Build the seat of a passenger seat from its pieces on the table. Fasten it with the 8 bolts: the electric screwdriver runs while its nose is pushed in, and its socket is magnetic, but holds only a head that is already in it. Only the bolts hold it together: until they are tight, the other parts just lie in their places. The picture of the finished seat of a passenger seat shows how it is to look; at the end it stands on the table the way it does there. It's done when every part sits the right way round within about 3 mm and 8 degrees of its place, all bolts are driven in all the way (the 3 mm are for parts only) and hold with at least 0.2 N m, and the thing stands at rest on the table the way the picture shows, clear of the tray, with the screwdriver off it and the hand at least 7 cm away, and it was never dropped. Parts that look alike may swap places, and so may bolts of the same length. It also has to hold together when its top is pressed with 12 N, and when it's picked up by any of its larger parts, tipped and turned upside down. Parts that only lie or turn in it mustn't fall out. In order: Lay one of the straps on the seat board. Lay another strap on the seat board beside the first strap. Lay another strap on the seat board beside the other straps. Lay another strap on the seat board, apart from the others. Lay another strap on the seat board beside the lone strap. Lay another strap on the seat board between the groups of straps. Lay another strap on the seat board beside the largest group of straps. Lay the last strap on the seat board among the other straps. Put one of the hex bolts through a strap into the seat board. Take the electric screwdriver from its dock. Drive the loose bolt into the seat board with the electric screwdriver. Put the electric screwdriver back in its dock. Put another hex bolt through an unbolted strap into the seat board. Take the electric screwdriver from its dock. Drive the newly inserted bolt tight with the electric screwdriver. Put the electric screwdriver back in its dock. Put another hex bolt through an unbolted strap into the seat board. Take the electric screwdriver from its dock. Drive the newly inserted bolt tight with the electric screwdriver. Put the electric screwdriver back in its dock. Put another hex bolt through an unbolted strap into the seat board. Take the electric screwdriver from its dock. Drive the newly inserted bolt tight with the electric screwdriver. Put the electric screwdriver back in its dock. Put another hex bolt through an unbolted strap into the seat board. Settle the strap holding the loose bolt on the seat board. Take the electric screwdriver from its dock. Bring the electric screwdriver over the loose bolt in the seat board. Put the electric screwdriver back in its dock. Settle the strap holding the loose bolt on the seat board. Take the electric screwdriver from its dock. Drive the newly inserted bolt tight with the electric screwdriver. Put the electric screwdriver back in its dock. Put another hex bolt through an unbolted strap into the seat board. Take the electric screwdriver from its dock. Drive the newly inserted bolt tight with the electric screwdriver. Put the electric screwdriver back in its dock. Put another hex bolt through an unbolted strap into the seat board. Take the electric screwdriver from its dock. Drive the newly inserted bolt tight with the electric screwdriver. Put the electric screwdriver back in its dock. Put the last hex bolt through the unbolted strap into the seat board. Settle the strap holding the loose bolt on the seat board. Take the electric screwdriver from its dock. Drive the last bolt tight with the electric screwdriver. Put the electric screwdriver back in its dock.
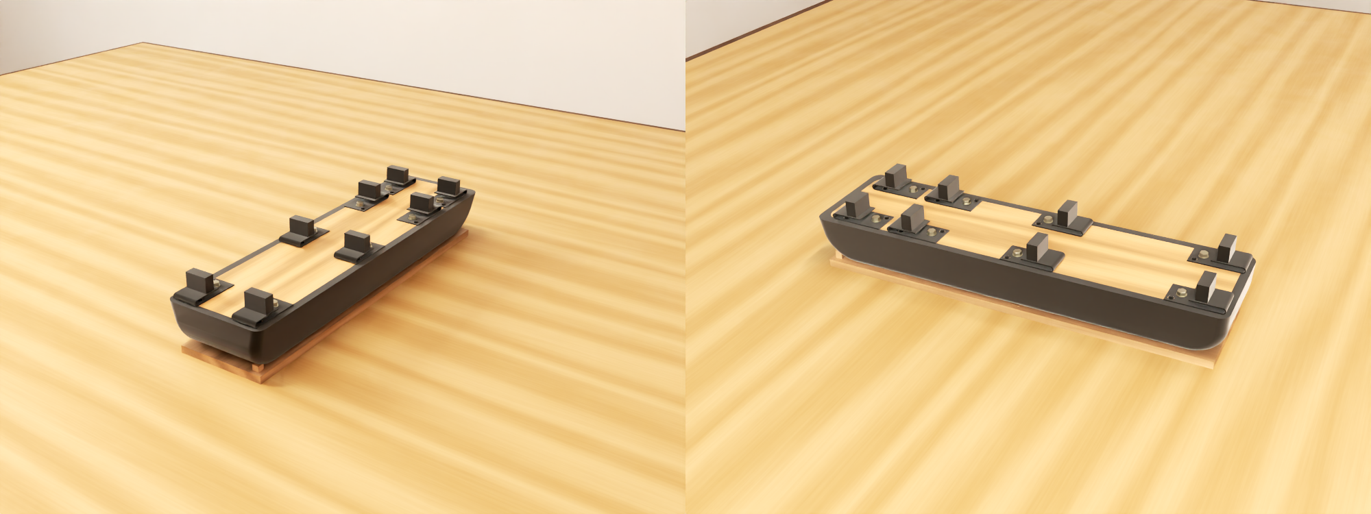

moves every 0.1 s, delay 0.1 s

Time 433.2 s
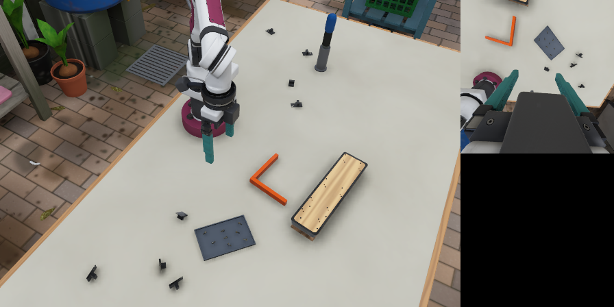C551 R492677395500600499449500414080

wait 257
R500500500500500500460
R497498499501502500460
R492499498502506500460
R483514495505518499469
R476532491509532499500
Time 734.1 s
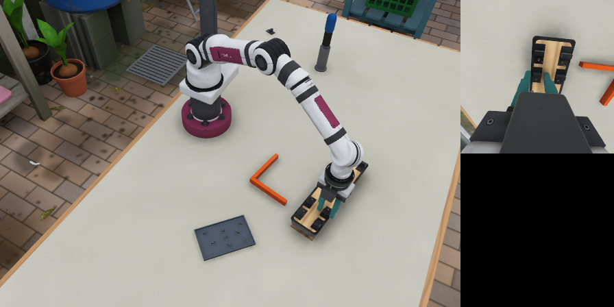C551 R564737388500600500424500565027

R500468503
R502455506
R505451511
R508451515501499501504
R511453521501498501500
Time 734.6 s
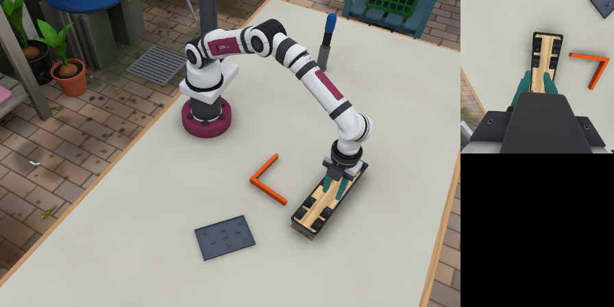C551 R566712394500600499423500564027

R514456527501498500500
R515461531500497500497
R515465535500495500500
R515469538501494500500
R515472539501494500500
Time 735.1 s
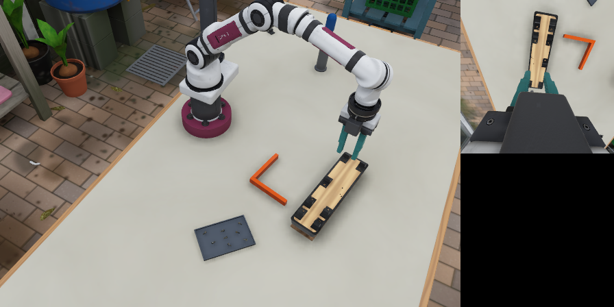C551 R574694410500600498419501558028

R514475541501494500500
R513476544501493500500
R513477546501492500500
R513478547501492500500
R510480548501491500500
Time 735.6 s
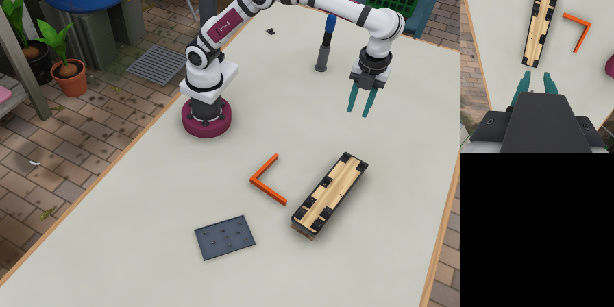C551 R581680433501600498412501547028

R509482549501491500500
R509484548501491500500
R509486547501490500500
R507488550501490499500
R505490553501490499500
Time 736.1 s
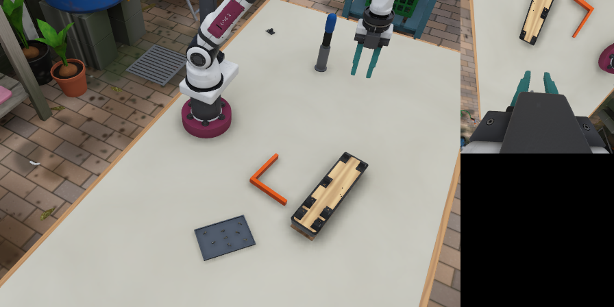C551 R586672460502600498405502530028

R504490554501490500500
R505489553501489500500
R504492552502489500500
R502495551502489500500
R500497551501489499500
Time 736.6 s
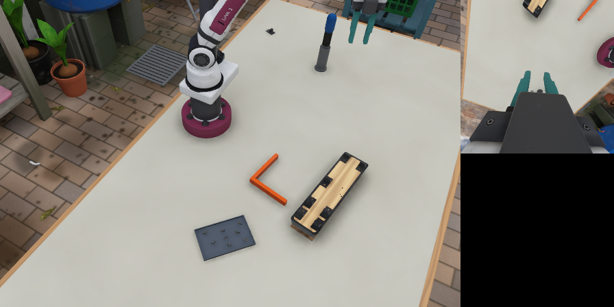C551 R588667488502600499401502511028

R498498551501489499500
R496500551502489500500
R495501552502489500500
R494503552501489499500
R493505552501489499500
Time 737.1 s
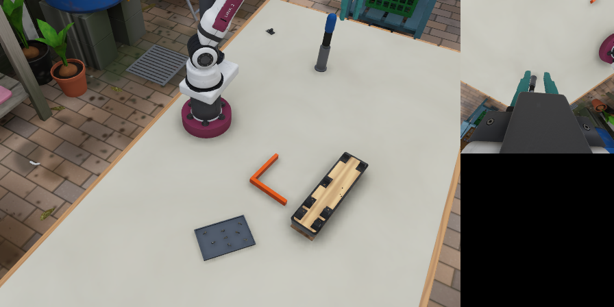C551 R586667518504600499401504488028

R493507551502490500500
R493508550502490500500
R491510551502490500500
R488511552502490500500
R487513550501490500500
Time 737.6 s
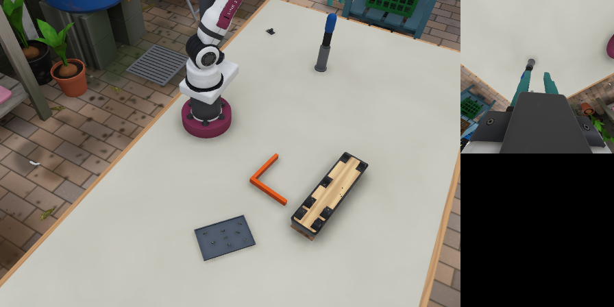C551 R581672546504600501405504470028

R486513548501491500500
R485514547502491500500
R485516547502491500500
R484518546502492500500
R483520545502492500500
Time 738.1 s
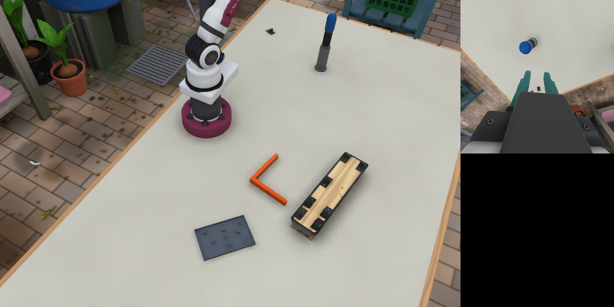C551 R573681571504600503411504455028

R482524543501492500500
R480527542501493500500
R478527541502493500500
R477527540502494500500
R477529538502495500500
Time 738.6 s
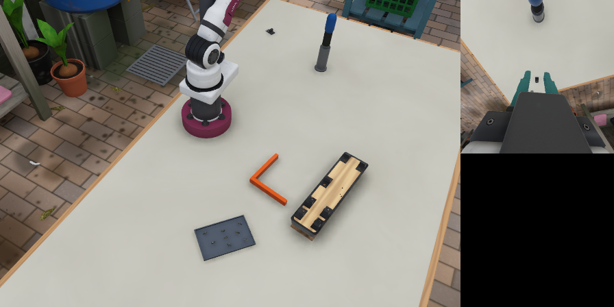C551 R562695593503600504417505444028

R477533536501495500500
R478535534501495500500
R480537532502495500500
R482539529
R483542527501498500500
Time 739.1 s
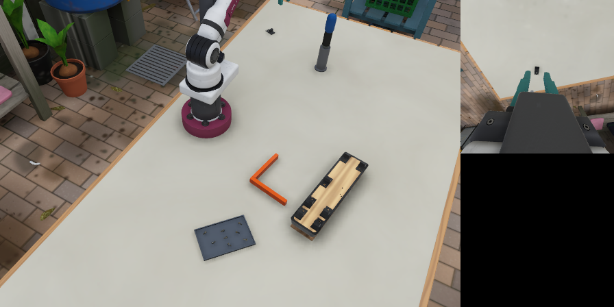C551 R551715610503600504422505438028

R485546524501498500500
R488548521
R492547516
R496543511
R498534506
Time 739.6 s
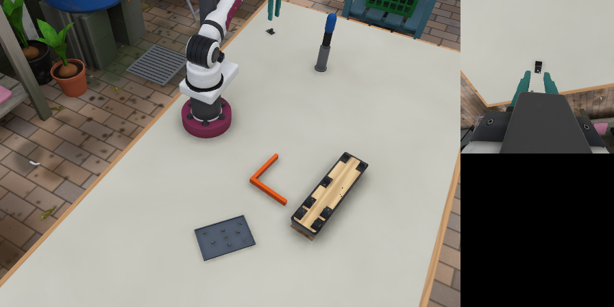C551 R546737618503600504423505437028

R499524503
R499517501
R499511501
R499505501
hold
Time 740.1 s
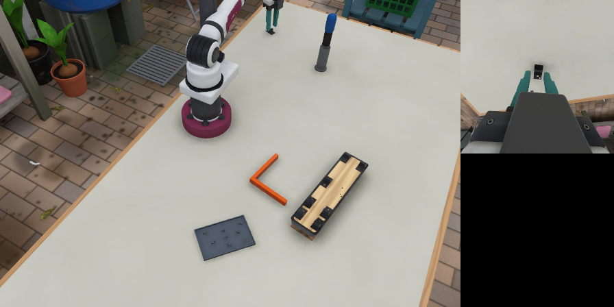C551 R546746619503600505423505437028

hold
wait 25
R500501500
R500503499500501500500
R499506499
R499508500500501500500
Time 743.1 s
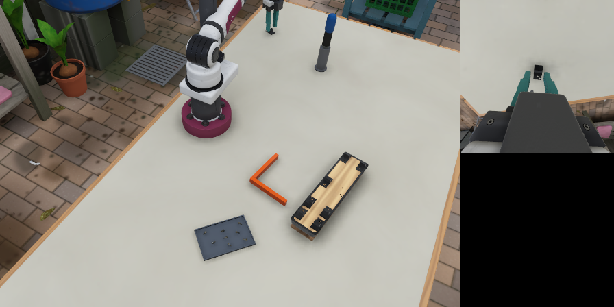C551 R546747618503600505422506438028

R500508500
R500506501
R500504501
hold
hold
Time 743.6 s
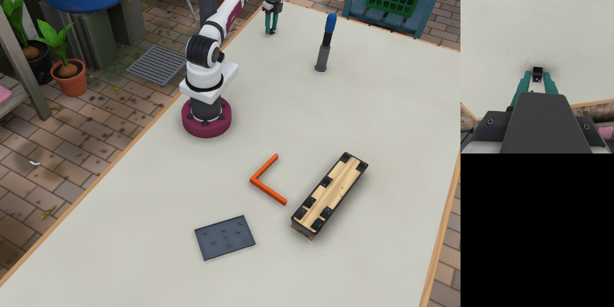C551 R545750619503600505422506438028

R500500500500500500495
hold
hold
R500500500500500500495
hold
R500500500500500500495
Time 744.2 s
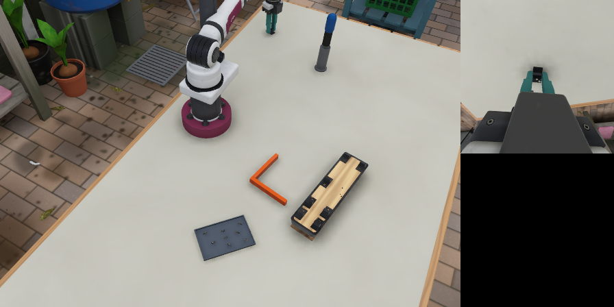C551 R545750619503600505422505438018

hold
R500500500500500500495
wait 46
R501496500
R501489500
R502476498
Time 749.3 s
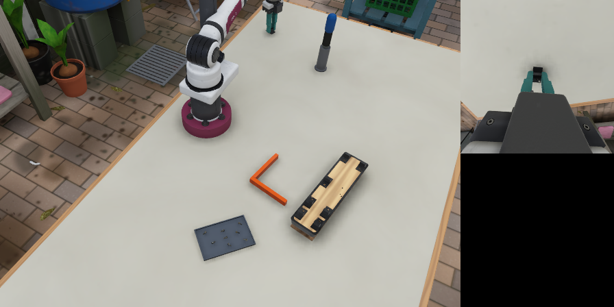C551 R546746619503600506422506438017

R503461494
R506453488
R509453483
R513455479499498500500
R516457475499497500500
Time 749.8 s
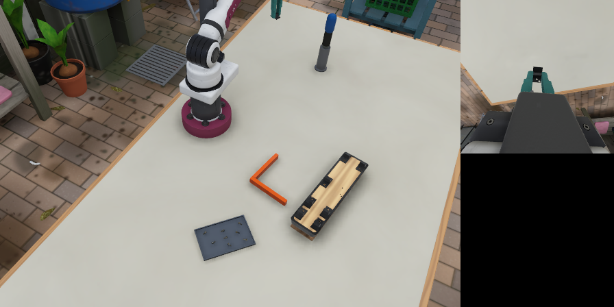C551 R551722611503600507423507437017

R518459471498496500500
R517460469498495500500
R518462468498494500500
R520463466498494499500
R520465464498493499500
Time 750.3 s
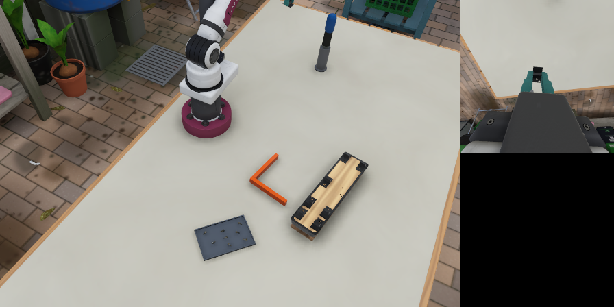C551 R561700593504600506430507429017

R519469462497492500500
R520470461497491500500
R520470460497491499500
R519471457498491499500
R518473456498490500500
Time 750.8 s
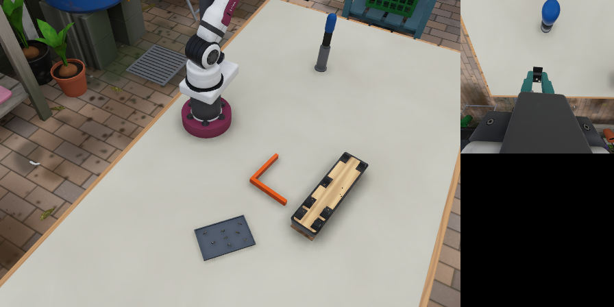C551 R571684571504600504443506418017

R516475455497489500500
R516476454497489500500
R516477455497489500500
R515478456497488500500
R513478456497487500500
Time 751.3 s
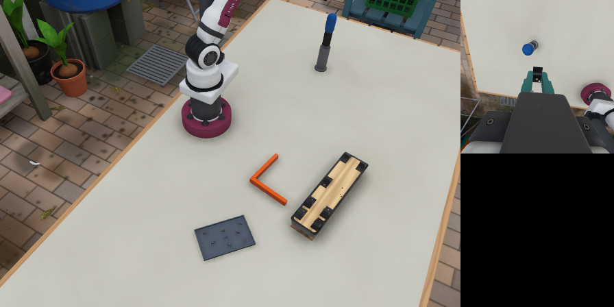C551 R579671547504600502463503407017

R510478454497487500500
R509480452497487500500
R508485450497486500500
R509487449497486501500
R510486450498486501500
